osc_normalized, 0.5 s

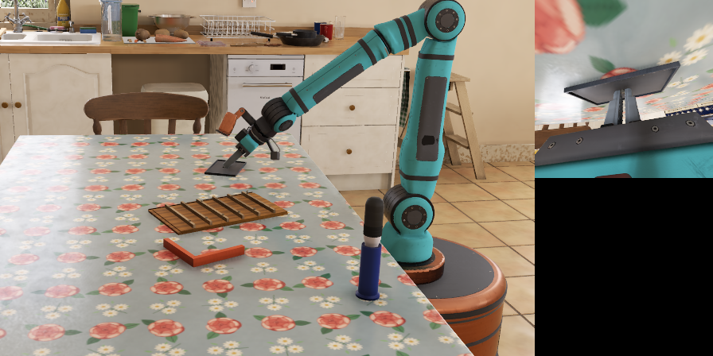R 493 -373 779, 40 -55 -73, 81 59 0, 6. Base. Camera 1828 1266 1395, -64 -70 -30, -74 67 3

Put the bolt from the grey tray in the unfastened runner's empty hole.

[0.174, 0.435, 0.189, 0.463, 0.296, -0.255, 0.90, 0.000, 0.000, 0.000]
